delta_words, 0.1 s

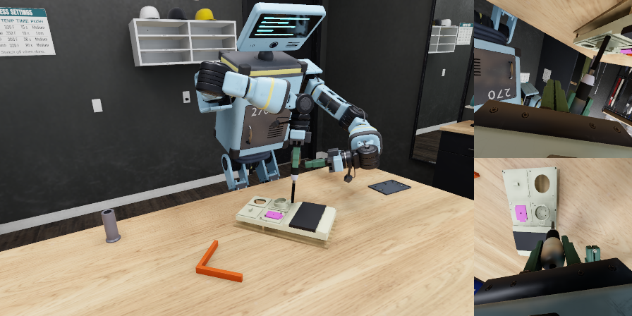R 194 338 947, -8 99 -11, 25 13 96, 34. L 255 367 1007, -93 19 30, -31 0 -95, 2. Base. Camera 1294, -2 31 95, 100 5 0

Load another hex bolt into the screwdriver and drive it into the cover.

R right 11 down 2 away 15 tipnear 5 tipleft 4 close 34 L right 0 close 1 B500500500
